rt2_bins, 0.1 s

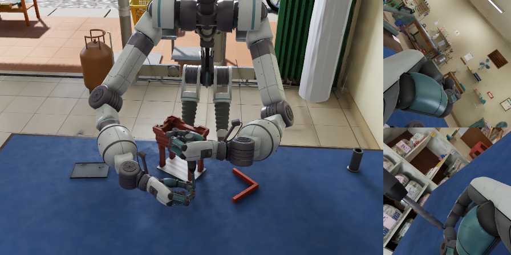R 828 1 843, -26 96 -15, 97 26 -2, 0, tips 24 50 132, 28 66 134, 9 55 84. L 796 -92 1053, -51 -86 4, -86 50 -7, 0, tips 47 -80 126, 30 -52 80, 8 -50 80. Base. Camera 1868 71 1803, -83 -7 -55, -8 100 0

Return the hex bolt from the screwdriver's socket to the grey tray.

0 128 129 128 128 128 128 255 128 129 128 128 128 128 128 128 128 128 128 128 128 128 128 255 128 128 128 128 128 128 128 128 128 128 128 128
